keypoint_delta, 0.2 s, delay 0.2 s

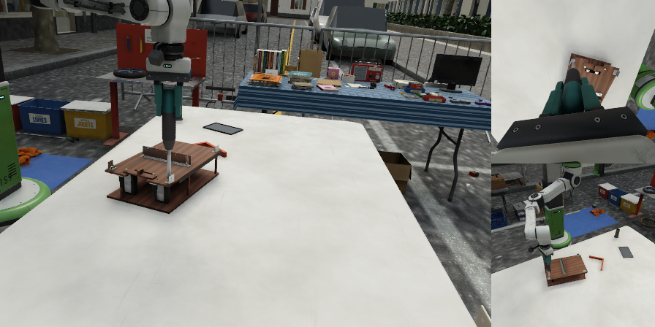R -165 243 935, 0 100 0, -100 0 -6, 32. Base. Camera 1266, 2 36 93, 100 -7 0

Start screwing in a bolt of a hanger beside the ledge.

R501498502465499488534499511
